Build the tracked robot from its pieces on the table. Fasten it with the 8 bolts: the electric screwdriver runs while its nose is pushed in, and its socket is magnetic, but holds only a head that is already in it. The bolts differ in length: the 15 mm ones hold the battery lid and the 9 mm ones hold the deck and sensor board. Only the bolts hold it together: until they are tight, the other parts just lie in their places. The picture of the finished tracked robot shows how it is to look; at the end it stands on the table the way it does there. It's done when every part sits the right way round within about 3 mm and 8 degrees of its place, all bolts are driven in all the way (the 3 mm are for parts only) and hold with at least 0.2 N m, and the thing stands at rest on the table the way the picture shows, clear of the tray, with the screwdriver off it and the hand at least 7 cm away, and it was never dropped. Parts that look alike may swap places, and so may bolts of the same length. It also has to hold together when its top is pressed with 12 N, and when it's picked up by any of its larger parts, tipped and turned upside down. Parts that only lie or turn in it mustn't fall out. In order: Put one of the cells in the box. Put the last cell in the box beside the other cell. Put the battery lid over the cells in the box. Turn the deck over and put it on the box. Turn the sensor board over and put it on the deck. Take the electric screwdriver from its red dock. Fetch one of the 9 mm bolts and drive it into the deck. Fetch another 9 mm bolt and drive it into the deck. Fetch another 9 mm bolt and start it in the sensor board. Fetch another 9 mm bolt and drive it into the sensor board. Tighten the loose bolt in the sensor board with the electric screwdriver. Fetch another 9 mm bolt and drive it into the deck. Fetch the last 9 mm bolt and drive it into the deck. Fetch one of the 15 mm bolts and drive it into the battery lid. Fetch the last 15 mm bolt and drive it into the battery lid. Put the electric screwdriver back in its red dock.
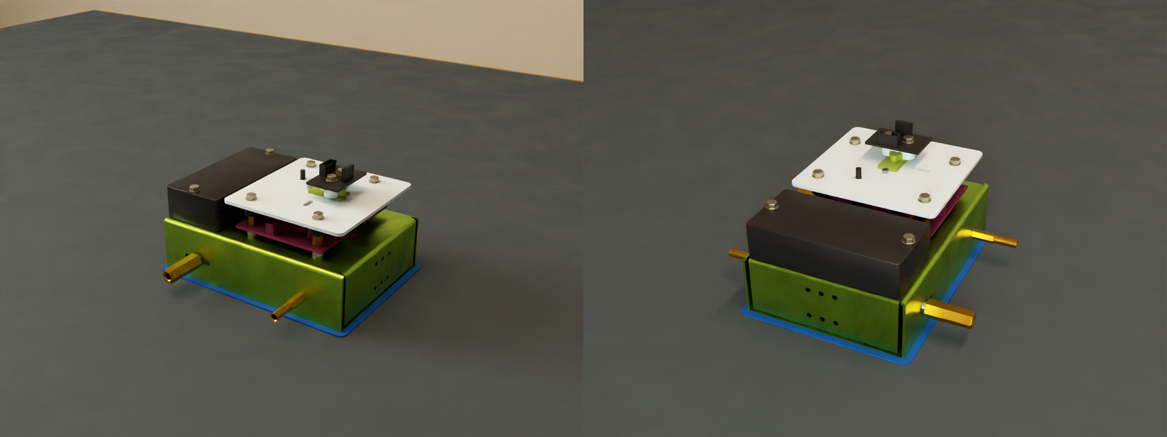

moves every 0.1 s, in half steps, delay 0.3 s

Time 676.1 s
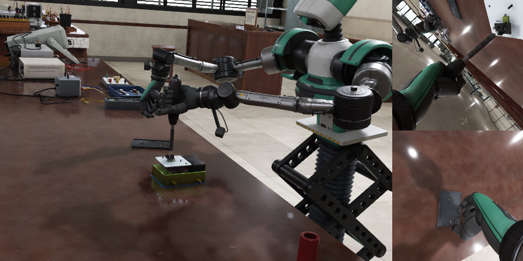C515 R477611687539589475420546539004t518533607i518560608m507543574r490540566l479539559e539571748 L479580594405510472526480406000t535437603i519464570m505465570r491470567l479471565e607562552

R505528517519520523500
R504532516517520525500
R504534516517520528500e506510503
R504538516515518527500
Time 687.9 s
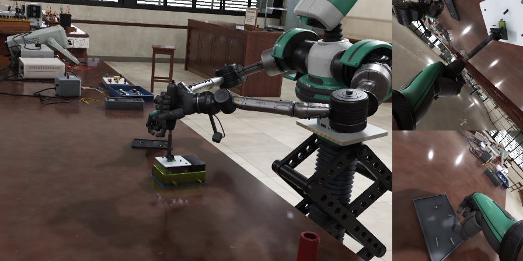C515 R476632695493600500431495573004t518533607i518560608m507543574r490540566l479539559e543578749 L477585595405511472525480405000t536437603i520464570m506465570r491470567l479471565e606564554

L503498500
hold
L503498503m499490486
hold
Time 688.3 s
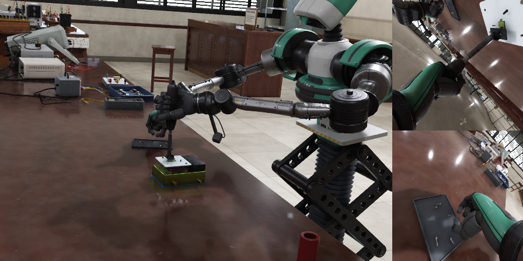C515 R476632695493600500431495573004t518533607i518560608m507543574r490540566l479539559e543578749 L477585595405511472526481405000t536437603i520464570m506465570r491470567l479471565e606564553

L500500503
hold
hold
Lm500490486
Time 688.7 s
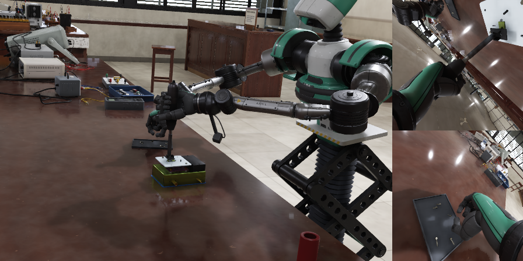C515 R476632695493600500431495573004t518533607i518560608m507543574r490540566l479539559e543578749 L478585595405511472526481405000t536437603i520464570m505465570r491470567l479471565e606565554

hold
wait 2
Le497486497
hold
hold
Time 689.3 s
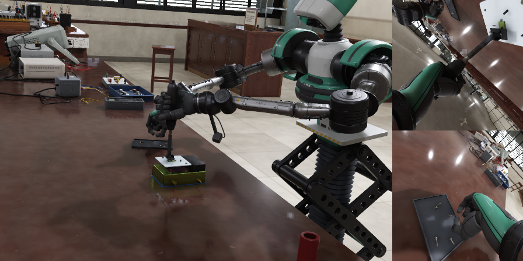C515 R476632695493600500431495573004t518533607i518560608m507543574r490540566l479539559e543578749 L478585595405511472525480405000t536437603i520464570m505465570r491470567l479471565e606564554

hold
hold
hold
hold
hold
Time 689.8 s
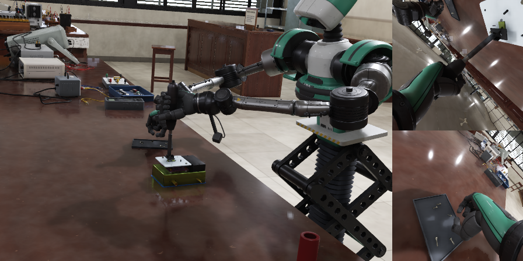C515 R476632695493600500431495573004t518533607i518560608m507543574r490540566l479539559e543579749 L478585595405511472525480405000t536437603i520464570m505465570r491470567l479471565e606563553

hold
hold
hold
hold
hold
Li500493486
Lm501490486
hold
hold
Li501493486m500490486
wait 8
Li502493486
hold
hold
hold
hold
hold
Lm499490486
hold
L501500499i501493486
L501502499
L500506500m500490486r500490484
L500508500
hold
L500506500
hold
hold
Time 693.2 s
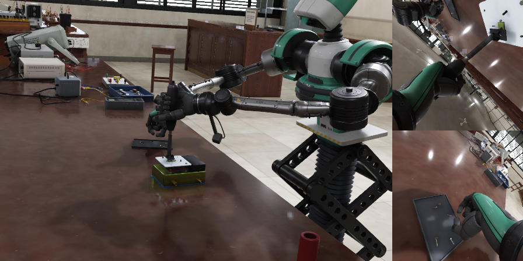C515 R476632695493600500431495573004t518533607i518560608m507543574r490540566l479539559e543579749 L478585595405511472525480405000t536437603i520464570m505465570r491470567l479471565e606563553

hold
Lr499490484
hold
hold
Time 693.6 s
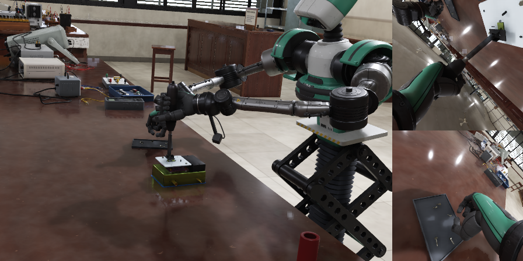C515 R476632696493600500431495573004t518533607i518560608m507543574r490540566l479539559e543579749 L477585595405511472525480405000t536437603i520464570m505465570r491470567l479471565e605563553

hold
L503502500
L503500500
L500500500
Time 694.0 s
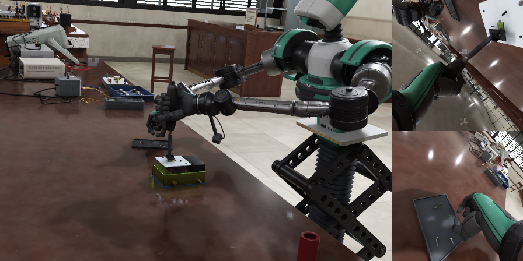C515 R476632695493600500431495573004t518533607i518560608m507543574r490540566l479539559e543579749 L477585595405511472525480405000t536437603i520464570m505465570r491470567l479471565e605563553

L500500500
Lm501490486
hold
hold
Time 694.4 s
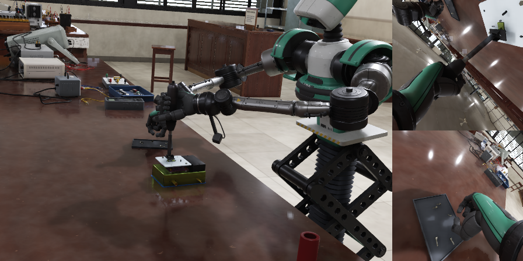C515 R476632695493600500431495573004t518533607i518560608m507543574r490540566l479539559e543579749 L477585595405511472525481405000t536437603i520464570m505465570r491470567l479471565e605563553

hold
L501500501m500490486
Lr498490485
L501500501
hold
L501498501
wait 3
Lm499490486r499490484
hold
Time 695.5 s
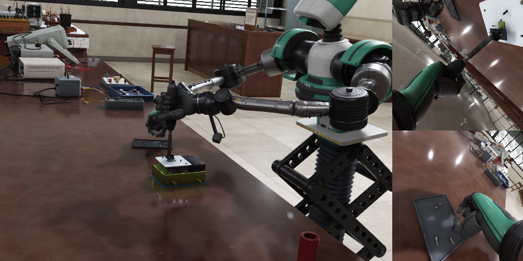C515 R476632695493600500431495573004t518533607i518560608m507543574r490540566l479539559e543579749 L477585595405511472525480405000t536437603i520464570m506465570r491470567l479471565e606563553

hold
Le500496500
hold
Lm500490486l499488483
hold
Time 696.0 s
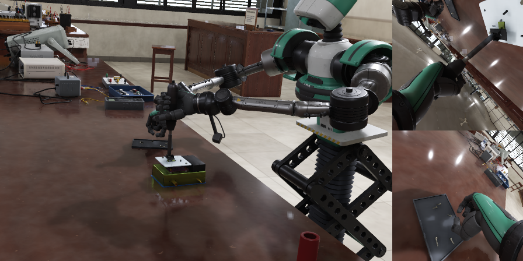C515 R476632695493600500431495573004t518533607i518560608m507543574r490540566l479539559e543579749 L478585595405511472525480405000t536437603i520464570m505465570r491470567l479471565e606563553

hold
Ll498488483
Lr500490484
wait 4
Lm500490486
L501496501r499490484
L501490501
L501482501
L501474501
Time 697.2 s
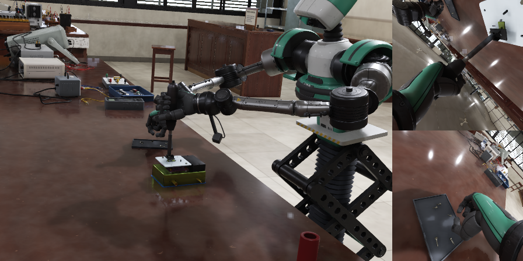C515 R476632695493600500431495573004t518533607i518560608m507543574r490540566l479539559e543578749 L478585595405511472525480405000t536437603i520464570m505465570r491470567l479471565e606562553

L503474500
L501474499
L501478499
Ll499488482
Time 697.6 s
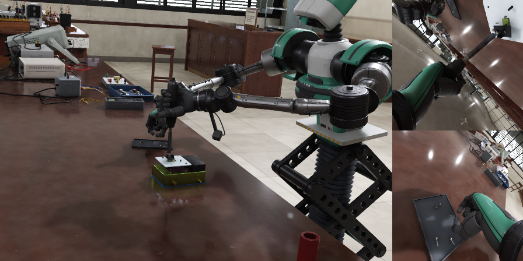C515 R476632695493600500431495573004t518533607i518560608m507543574r490540566l479539559e543578749 L477582596405510472526481405000t536437603i520464570m505465570r491470567l479471565e606561553

L501494501r498490484
Li500493486
hold
hold
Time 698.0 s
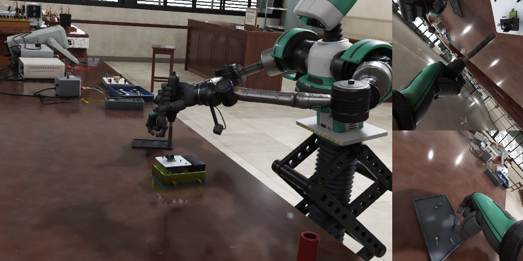C515 R476632695493600500431495573004t518533607i518560608m507543574r490540566l479539559e543578749 L478578595405510472526481405000t536437603i520464570m505465570r491470567l479471565e606558552

hold
hold
Li501493486
Ll498488483
Lr499490484
hold
hold
hold
hold
hold
Li502493486
hold
hold
hold
Lr499490484
Ll499488482
hold
hold
Li501493486
Ll498488482
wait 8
L503496500
L504488504501504501500
L507480510503508506500
L511478517504514510500
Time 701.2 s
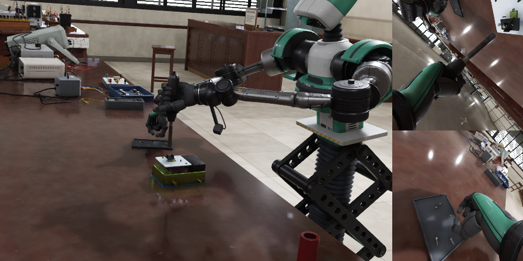C515 R476632695493600500431495573004t518533607i518560608m507543574r490540566l479539559e543578749 L478578595405510472526481405000t536437603i520464570m505465570r491470567l479471565e605558552

L513478523507522513500
L515478525508528514500
L516480523507532513500e500464497
L516480523503532509500
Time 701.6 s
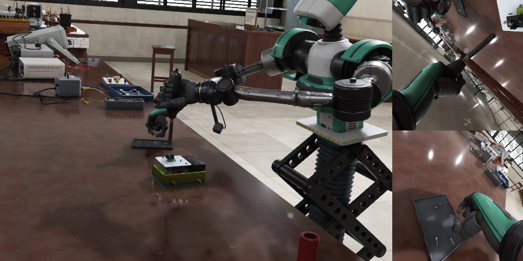C515 R476632695493600500431495573004t518533607i518560608m507543574r490540566l479539559e543578749 L479575598403506478521483404000t536437603i520464570m505465570r491470567l479471565e607557552

L515480525500534506500e488450505
L515478525499534501500
L515478522497534497500
L515478522495534494500
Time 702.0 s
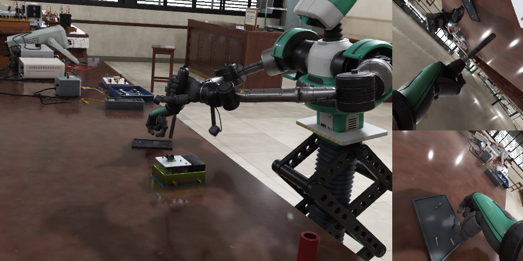C515 R476632695493600500431495573004t518533607i518560608m507543574r490540566l479539559e544578749 L482571603400497499501488401000t536437603i520464570m505465570r491470567l479471565e607550551

L513478523493532493500
L510476523490530490500
L509476522488530487500
L509480519488524487500e476454527
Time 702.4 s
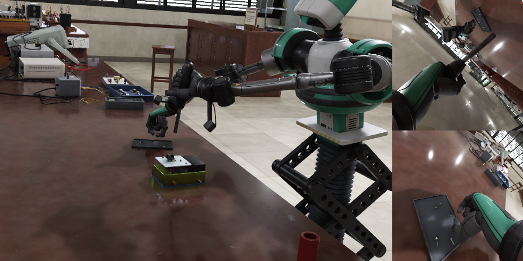C515 R476632695493600500431495573004t518533607i518560608m507543574r490540566l479539559e544578749 L485566609403497524477487404000t536437603i520464570m505465570r491470567l479471565e604540553

L508484514489518488500
L507488507493510493500i500493486
hold
hold
